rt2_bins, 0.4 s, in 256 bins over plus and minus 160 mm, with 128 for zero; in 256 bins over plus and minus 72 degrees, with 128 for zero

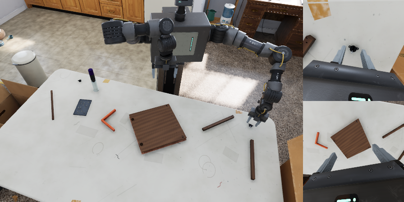R 369 -112 408, 0 0 -100, 0 100 0, 110. L 464 515 35, 0 0 -100, 56 83 0, 46. Base. Camera 1199 -230 1166, -65 4 -76, 5 100 1

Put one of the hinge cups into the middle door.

0 128 128 128 128 128 128 0 127 129 124 128 128 125 147 128 128 128
